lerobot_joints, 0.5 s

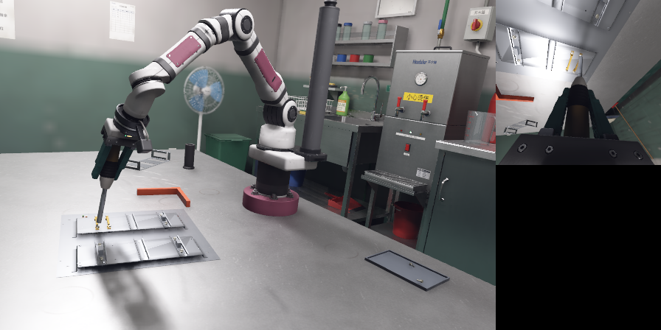R joints -15 41 87 -56 64 109, 491 6 137, 19 -47 -86, 98 9 17, 33. Camera 711 862 376, -57 -79 -22, -82 56 10
{"j1.pos": -15.4, "j2.pos": 41.4, "j3.pos": 86.8, "j4.pos": -55.9, "j5.pos": 63.7, "j6.pos": 108.9, "grip.pos": 42}

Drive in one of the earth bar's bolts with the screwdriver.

{"j1.pos": -15.4, "j2.pos": 42.3, "j3.pos": 85.7, "j4.pos": -55.7, "j5.pos": 64.7, "j6.pos": 109.9, "grip.pos": 1}
